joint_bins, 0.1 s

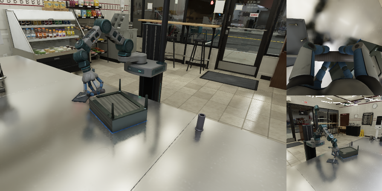R joints 13 -8 47 89 -28 52 -59, 613 41 824, -17 31 -94, 28 93 25, 45, tips 0 -33 155, 31 0 155, 0 31 155, -30 0 154. Torso joints 584. Base. Camera 1423 970 1358, -76 -50 -41, -57 82 5

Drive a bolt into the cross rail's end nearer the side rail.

128 128 128 128 128 128 128 47 128 128 128 128 128 128 128 128 128 128 128 128 128 128 128 128
